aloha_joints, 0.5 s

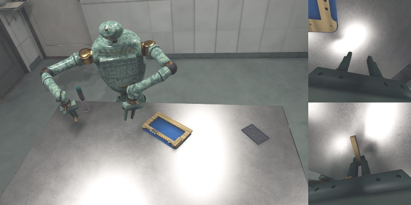R joints 85 72 -82 109 -118 98 -12, 449 -351 79, -7 16 -99, 30 -94 -17, 10. L joints 102 29 -99 98 -117 68 -92, 561 48 109, 24 -32 -92, 52 -75 40, 46. Torso joints 239. Base. Camera 1756 280 1282, -75 -3 -66, 6 99 -11
[1.778, 0.510, -1.736, 1.713, -2.048, 1.179, -1.606, 0.42, 1.477, 1.261, -1.432, 1.895, -2.063, 1.702, -0.211, 0.09, 0.239, 0.000, 0.000, 0.000]

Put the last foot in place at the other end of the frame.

[1.684, 0.414, -1.677, 1.923, -2.467, 1.018, -1.213, 0.42, 1.447, 0.987, -1.380, 1.709, -1.751, 1.622, -0.285, 0.00, 0.238, 0.000, 0.000, 0.000]
